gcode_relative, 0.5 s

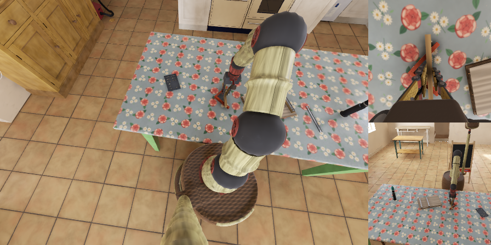R 503 -288 808, 1 0 -100, -34 -94 0, 14. Base. Camera 33 169 1632, 38 -13 -91, -31 -95 0

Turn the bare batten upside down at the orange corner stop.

G91 G1 X-2.3 Y-1.9 Z9.9 A12.5 B-4.6 C-0.5 S0.0
